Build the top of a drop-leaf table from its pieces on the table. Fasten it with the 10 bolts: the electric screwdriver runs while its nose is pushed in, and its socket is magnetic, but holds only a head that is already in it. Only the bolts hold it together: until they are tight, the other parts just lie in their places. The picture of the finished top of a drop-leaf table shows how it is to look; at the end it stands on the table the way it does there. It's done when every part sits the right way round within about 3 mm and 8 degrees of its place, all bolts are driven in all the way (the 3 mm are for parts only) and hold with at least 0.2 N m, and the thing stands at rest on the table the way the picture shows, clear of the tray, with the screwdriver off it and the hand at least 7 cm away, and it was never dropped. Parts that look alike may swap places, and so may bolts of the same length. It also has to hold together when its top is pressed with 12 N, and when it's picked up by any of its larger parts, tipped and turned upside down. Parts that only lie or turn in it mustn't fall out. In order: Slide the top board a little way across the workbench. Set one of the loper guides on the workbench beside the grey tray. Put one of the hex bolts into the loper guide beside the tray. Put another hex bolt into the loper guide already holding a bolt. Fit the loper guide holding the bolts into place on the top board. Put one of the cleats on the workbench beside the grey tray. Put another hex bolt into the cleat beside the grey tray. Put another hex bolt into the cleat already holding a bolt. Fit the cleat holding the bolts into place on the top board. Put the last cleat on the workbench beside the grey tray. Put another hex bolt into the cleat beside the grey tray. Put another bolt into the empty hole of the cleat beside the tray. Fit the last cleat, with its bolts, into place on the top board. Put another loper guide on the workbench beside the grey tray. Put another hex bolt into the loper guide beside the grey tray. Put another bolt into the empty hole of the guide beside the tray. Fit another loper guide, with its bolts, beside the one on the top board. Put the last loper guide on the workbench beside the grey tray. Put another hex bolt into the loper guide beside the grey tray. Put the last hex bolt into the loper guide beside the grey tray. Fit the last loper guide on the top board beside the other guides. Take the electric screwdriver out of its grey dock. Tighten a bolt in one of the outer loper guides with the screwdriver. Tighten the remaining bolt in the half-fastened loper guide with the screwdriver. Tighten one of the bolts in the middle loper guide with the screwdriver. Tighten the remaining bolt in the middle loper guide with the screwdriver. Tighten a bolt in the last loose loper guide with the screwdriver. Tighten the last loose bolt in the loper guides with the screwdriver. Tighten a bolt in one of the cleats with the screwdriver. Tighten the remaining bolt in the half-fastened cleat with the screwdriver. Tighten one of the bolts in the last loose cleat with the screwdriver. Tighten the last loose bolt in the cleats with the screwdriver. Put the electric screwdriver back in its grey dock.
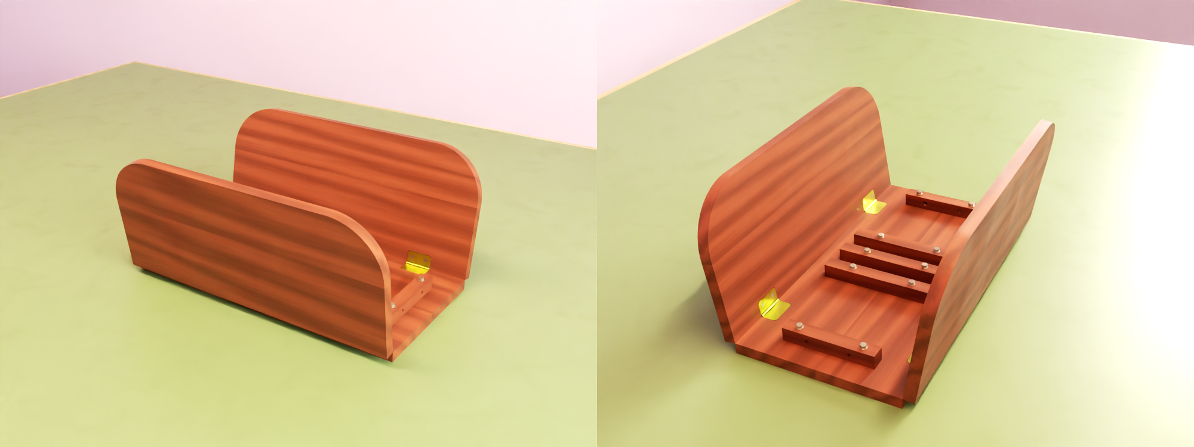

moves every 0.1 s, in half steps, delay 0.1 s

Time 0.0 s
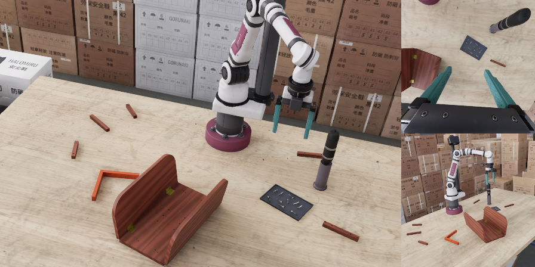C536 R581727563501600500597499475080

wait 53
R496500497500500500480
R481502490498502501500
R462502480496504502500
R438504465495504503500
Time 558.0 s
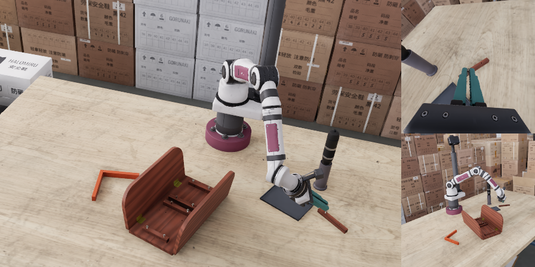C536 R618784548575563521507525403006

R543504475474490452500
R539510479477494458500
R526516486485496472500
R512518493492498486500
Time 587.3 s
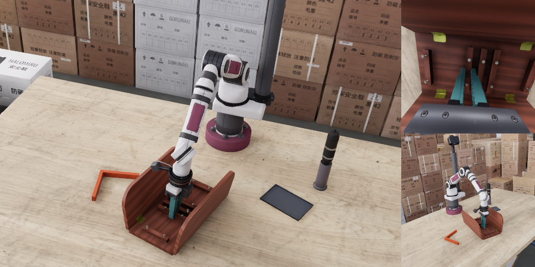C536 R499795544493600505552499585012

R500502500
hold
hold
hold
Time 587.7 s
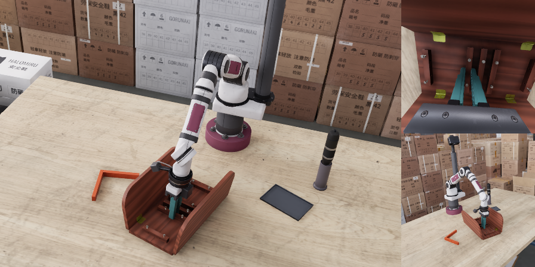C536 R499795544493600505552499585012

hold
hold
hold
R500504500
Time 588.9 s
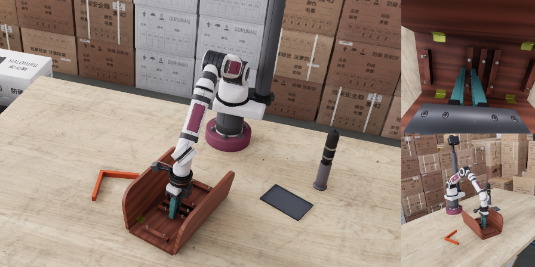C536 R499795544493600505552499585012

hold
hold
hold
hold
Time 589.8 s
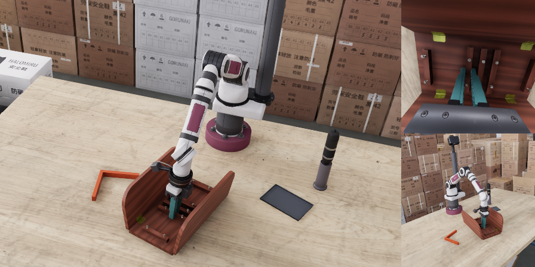C536 R499795544493600505552499585012

hold
hold
hold
hold
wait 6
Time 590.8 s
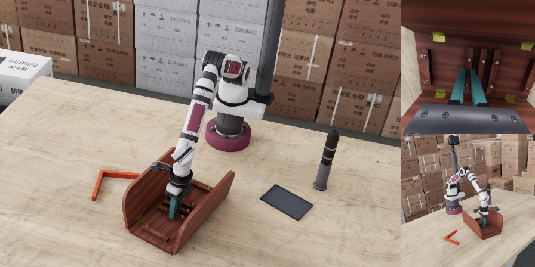C536 R500795544493600505552499585012

hold
hold
hold
hold
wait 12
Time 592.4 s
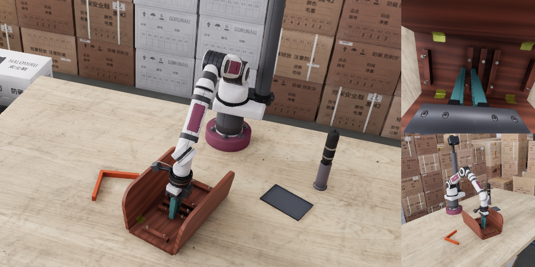C536 R500795544493600505552499585012

hold
hold
hold
hold
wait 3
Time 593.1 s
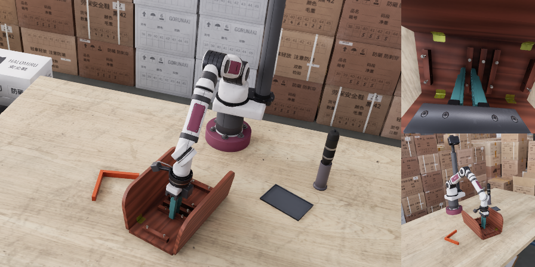C536 R500795544493600505552499585012

hold
hold
hold
hold
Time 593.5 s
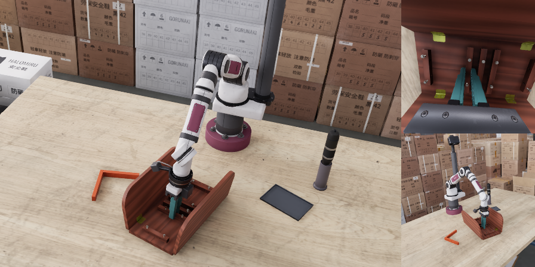C536 R500795544493600505552499585012

hold
hold
hold
hold
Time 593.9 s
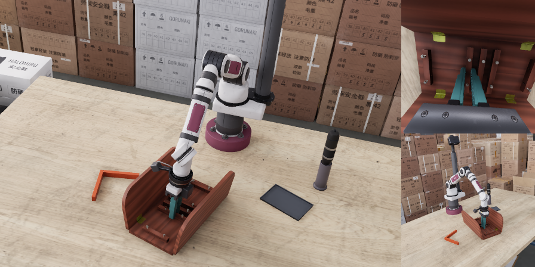C536 R500795544493600505552499585012

hold
hold
R500504500500500500514
R500504500500500500507
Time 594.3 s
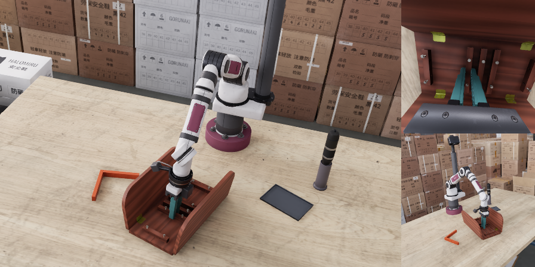C536 R500795544493600505552499585012

hold
hold
hold
R500494500
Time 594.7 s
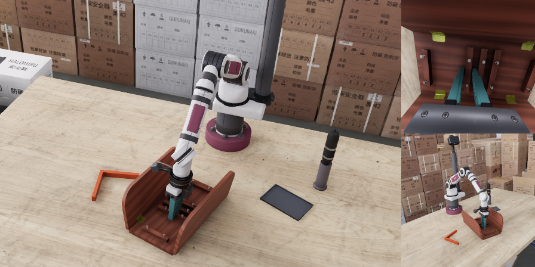C536 R500796544493600505552499585019

R500488500
R501480502
R501468502
R505450502500502500500
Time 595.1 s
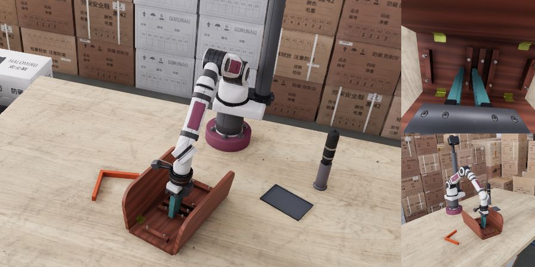C536 R500793544493600505552499585019

R514434504500504500500
R532418510498510501500
R551410518498516501500
R566414526497520499500
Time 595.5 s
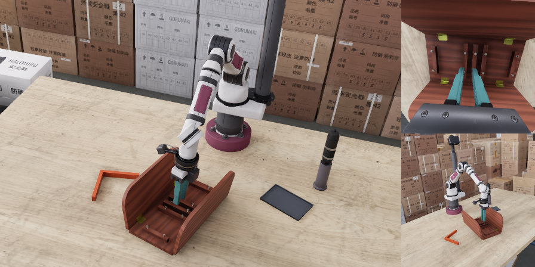C536 R504778545492600504556501583019

R578422531497524499540
R586430533497526499540
R590436533496528497537
R594444536496530497500
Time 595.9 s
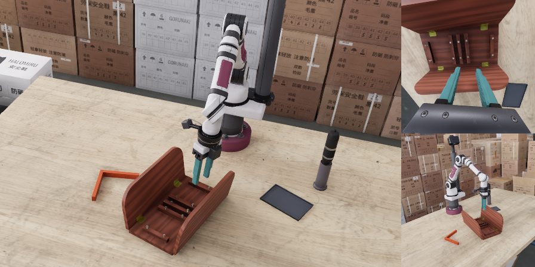C536 R520762552492600502569504572045

R595450538496530497500
R598454538496530497500
R600458535495532496500
R600460535495532496500
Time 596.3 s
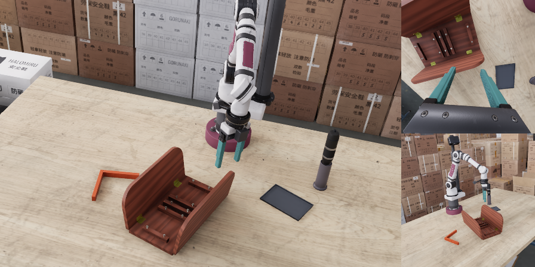C536 R540752559492600499583507555060

R600464535495532496500
R600466535495530496500
R601468536495530496500
R601470536495532496500
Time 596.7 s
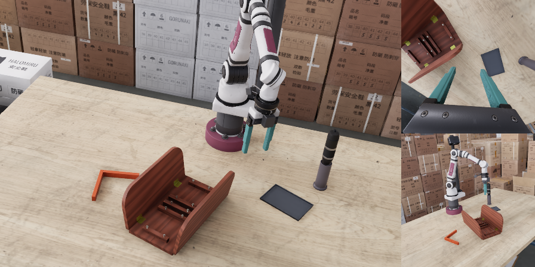C536 R560744566493600496593508535060

R601472536494532494500
R602472538496532493500
R602474538496532493500
R602478538494532494500
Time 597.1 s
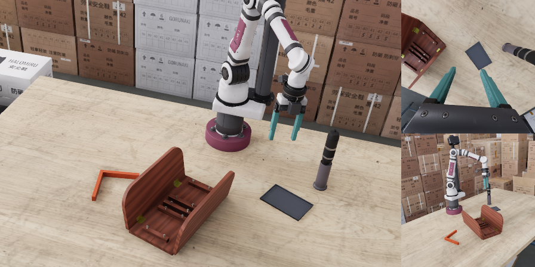C536 R581738574494600493599507513060

R601480536494532494500
R604484537496532493500
R606486536496530493500
R603488535496530493500
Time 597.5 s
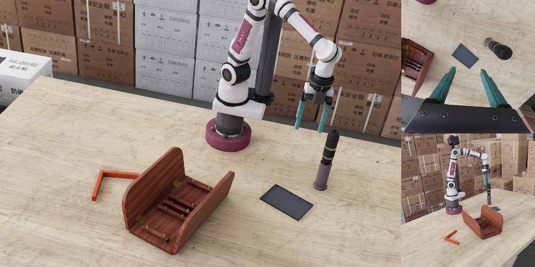C536 R601734581494599490599505490060

R599492536496530493500
R579498528496524493500
R558502519497516495500
R533506512498510496500
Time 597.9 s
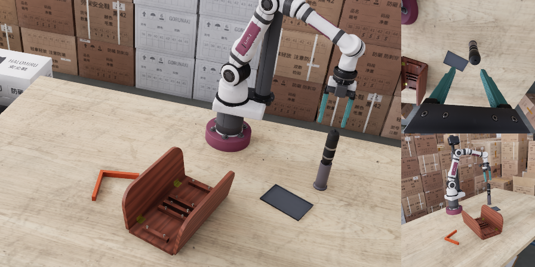C536 R619732588495599487596501472060

R516506505
hold
hold
hold
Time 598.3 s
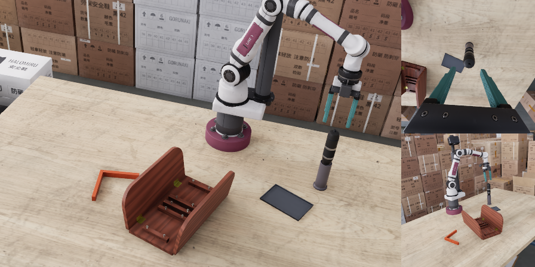C536 R622733589495599487595500468060

hold
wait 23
R500512500
R500532500
R501548497
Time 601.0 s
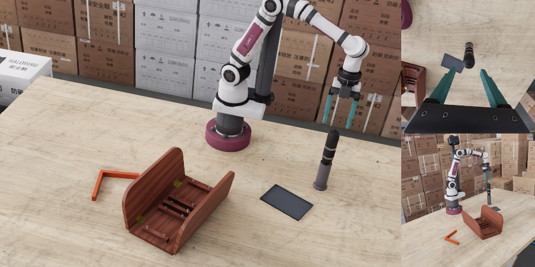C536 R622735589496599487595500469060

R501554497
R501556497
R499558498499500498500
R499556498
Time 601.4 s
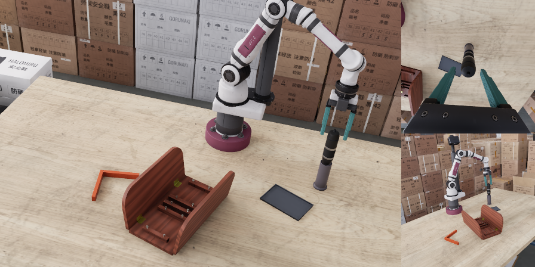C536 R622746588495599487595500469060

R500554500
R500548500
R501542502
R501532502
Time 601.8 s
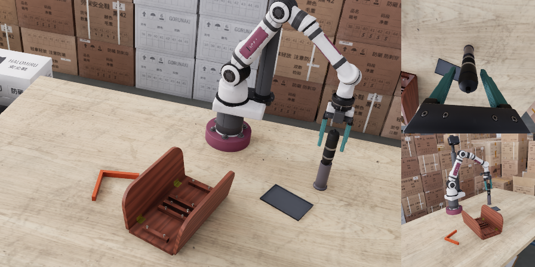C536 R622757588496599487595500468060

R502520499
R500512500
R500504500
hold
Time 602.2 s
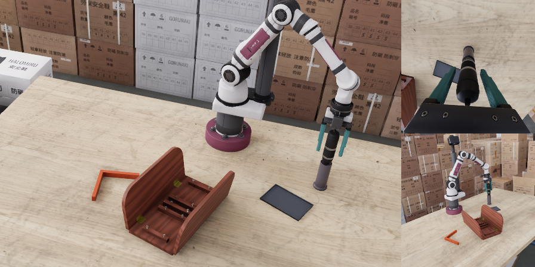C536 R622761588496599487595500468060

hold
R500500500500500500460
R500500500500500500460
R500500500500500500460
R500500500500500500460
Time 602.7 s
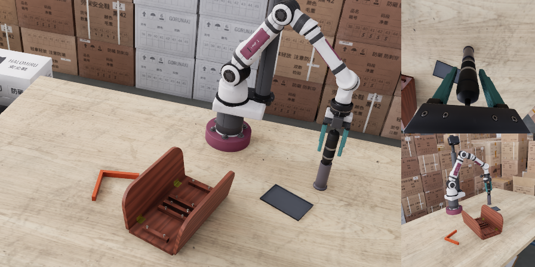C536 R622761588496599487595500468046

R500500500500500500490
R500500500500500500490
R500500500500500500490
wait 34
R500492500
R502482499
R502464499
